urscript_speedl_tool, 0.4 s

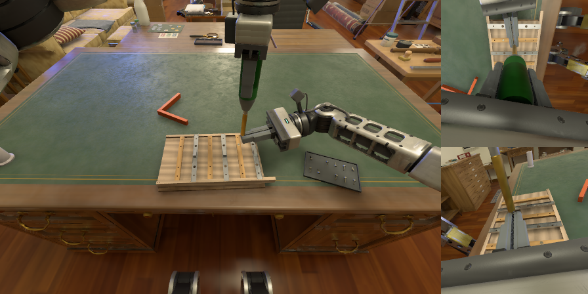R 66 351 326, -97 17 -17, -18 0 98, 2. L 54 197 326, 1 100 -1, -19 -1 -98, 38. Base. Head 0 50. Camera 455, 0 77 64, 100 0 0

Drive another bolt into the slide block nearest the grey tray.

speedl(in_tool([0.000, 0.000, 0.000, 0.00, 0.00, 0.00]), a=5) # right
rq_move(255) # right
speedl(in_tool([0.004, 0.004, 0.007, 0.00, -0.02, -0.70]), a=5) # left
rq_move(255) # left
set_base([0.000, 0.000, 0.000])
set_head([0.00, 0.00])
